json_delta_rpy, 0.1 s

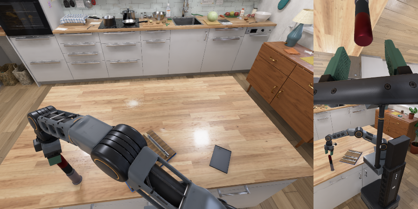R 363 551 267, -14 22 -97, -85 -53 0, 62. Base. Camera 23 161 829, 73 -5 -68, -7 -100 0

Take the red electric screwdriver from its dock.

{"arm": {"position": {"x": 0.0, "y": 0.2, "z": -3.2}, "grip": 0.58}}
